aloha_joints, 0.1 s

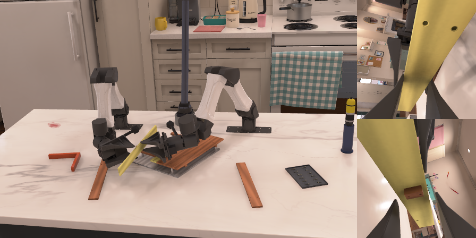R joints 7 38 126 -74 50 99, 522 -95 864, 67 74 1, 10 -10 99, 47. L joints 25 39 104 -40 44 83, 482 -64 871, 30 -94 -15, -9 13 -99, 31. Camera 2036 417 1634, -90 -20 -38, -19 98 -6
[0.433, 0.678, 1.813, -0.694, 0.760, 1.453, 0.41, 0.129, 0.663, 2.192, -1.299, 0.868, 1.724, 0.62]

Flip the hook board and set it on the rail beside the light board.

[0.433, 0.673, 1.813, -0.677, 0.770, 1.441, 0.35, 0.128, 0.663, 2.193, -1.301, 0.860, 1.724, 0.62]
